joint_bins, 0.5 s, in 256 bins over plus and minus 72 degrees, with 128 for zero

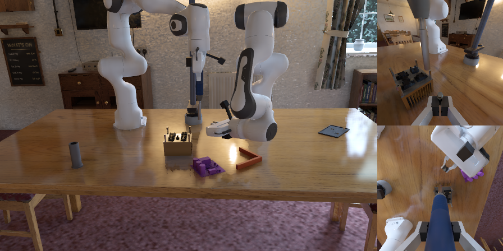R joints 22 -2 32 120 1 63 -37, 380 70 335, -1 -1 -100, 100 0 -1, 32. L joints 10 30 -3 128 58 96 18, 400 135 130, -64 -76 -13, -77 64 0, 3. Camera 1678 178 585, -93 -12 -34, -11 99 -4

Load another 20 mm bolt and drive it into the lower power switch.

132 145 130 106 118 135 138 0 128 128 128 128 128 128 128 0
